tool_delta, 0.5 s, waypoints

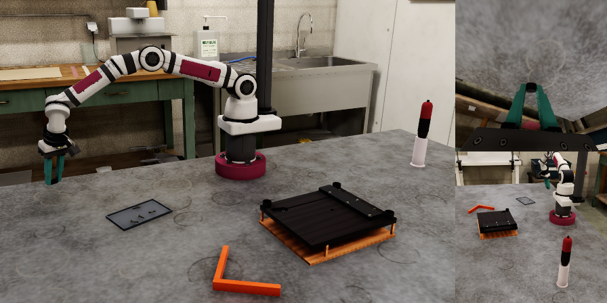R -518 495 1132, -27 94 21, -64 -1 -77, 21. Camera 537, 0 34 94, 100 0 0

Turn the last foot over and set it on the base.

R543460485503564543489
